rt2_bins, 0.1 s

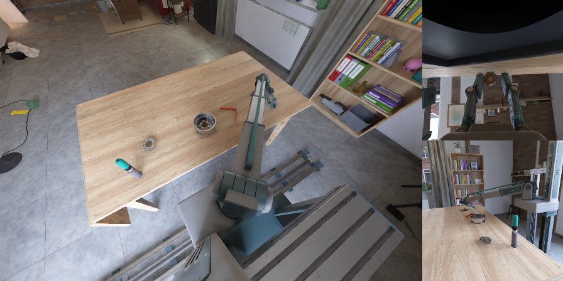R 490 -721 20, -82 -8 -56, 10 -100 1, 36. Base. Camera 14 136 844, 45 -26 -85, -50 -87 0

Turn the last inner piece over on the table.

0 128 128 128 129 123 128 159 128 128 128
